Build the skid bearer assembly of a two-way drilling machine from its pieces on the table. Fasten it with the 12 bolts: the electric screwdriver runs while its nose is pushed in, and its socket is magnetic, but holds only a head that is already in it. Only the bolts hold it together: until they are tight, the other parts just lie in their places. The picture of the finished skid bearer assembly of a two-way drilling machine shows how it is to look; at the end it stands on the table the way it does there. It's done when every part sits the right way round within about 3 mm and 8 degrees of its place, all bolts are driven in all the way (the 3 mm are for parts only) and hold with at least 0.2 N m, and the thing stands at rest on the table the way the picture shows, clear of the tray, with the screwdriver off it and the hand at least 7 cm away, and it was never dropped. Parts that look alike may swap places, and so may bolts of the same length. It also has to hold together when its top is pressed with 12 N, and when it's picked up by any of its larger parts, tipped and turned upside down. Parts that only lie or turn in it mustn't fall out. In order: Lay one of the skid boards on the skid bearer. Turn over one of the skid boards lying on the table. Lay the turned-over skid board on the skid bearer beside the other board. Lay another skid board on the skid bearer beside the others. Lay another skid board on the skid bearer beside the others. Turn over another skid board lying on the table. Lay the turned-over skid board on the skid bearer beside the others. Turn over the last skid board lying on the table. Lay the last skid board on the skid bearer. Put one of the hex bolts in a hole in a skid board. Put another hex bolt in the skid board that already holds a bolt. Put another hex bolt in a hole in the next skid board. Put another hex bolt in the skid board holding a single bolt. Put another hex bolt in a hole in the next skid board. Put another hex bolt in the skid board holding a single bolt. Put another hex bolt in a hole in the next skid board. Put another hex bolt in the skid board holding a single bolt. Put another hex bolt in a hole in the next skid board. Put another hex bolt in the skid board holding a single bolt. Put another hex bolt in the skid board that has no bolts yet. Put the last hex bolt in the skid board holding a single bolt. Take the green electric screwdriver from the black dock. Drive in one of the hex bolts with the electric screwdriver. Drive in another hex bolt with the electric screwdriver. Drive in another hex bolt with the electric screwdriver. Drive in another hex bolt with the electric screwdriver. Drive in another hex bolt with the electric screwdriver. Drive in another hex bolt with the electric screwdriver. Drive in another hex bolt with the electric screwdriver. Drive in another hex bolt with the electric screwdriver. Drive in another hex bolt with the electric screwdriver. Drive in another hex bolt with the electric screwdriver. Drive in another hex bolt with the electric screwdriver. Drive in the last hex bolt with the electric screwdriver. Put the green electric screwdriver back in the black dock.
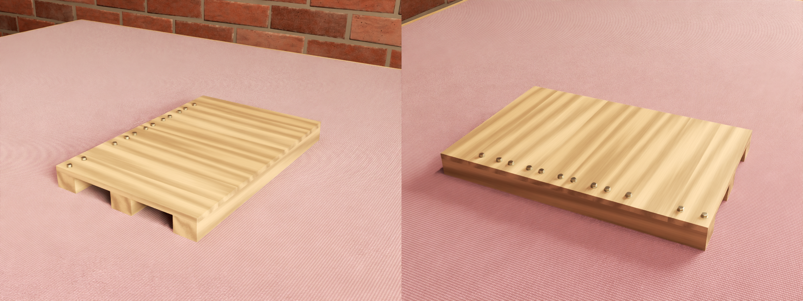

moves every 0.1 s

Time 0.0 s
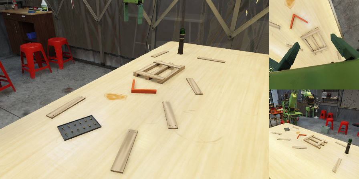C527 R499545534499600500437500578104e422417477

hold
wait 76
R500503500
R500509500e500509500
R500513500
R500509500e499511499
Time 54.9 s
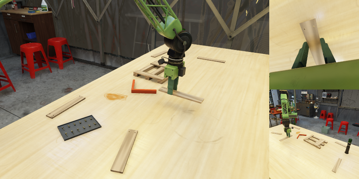C527 R544613458500600500552500586038e465470430

R506497512500469500500
R506498513499469500500
R506499513500469500500
R505499514500470500500
R505499513500470500500
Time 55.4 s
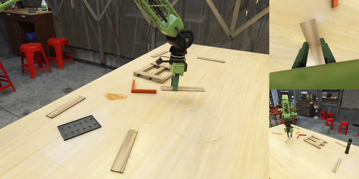C527 R548612465499600500497500600038e465474434

R505500514500469500500
R506500513500469500500
R506499513500469500500
R506499513500469500500
R505499513500470500500
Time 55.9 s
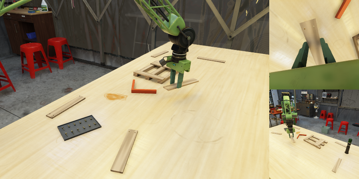C527 R551612471499600500447499585038e466478438

R505499513500470500500
R506499513500469500500
R506500513501469500500
R506500513501469500500
R506498513500469499500
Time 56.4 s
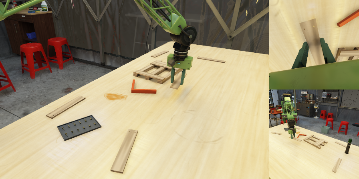C527 R555612479499600500407499537038e467483442

R505498513500469499500
R505498513500470500500
R506499513500470500500
R506498514501469500500
R505497514501469499500
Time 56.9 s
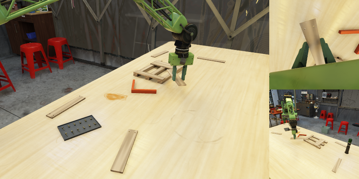C527 R558611487499600501402499480038e467487446

R506496513500469499500
R506497513500469499500
R506497513500470499500
R505497512500472499500
R503498508500482500500
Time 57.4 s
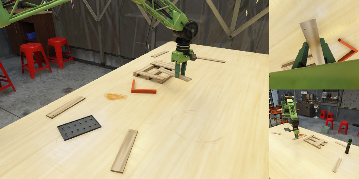C527 R561609494500600500427500432038e467491449

hold
hold
hold
R500500500500500500500
B505505505
B515515516
